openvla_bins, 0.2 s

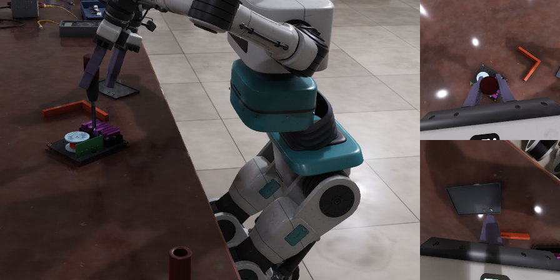R -297 -168 2042, -33 92 22, 54 37 -75, 0. L -299 -146 1671, -46 80 39, 4 -42 91, 37. Base. Camera 758, 4 -91 -42

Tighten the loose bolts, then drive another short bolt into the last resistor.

128 128 128 128 128 128 0 128 128 128 128 128 128 51 128 128 128
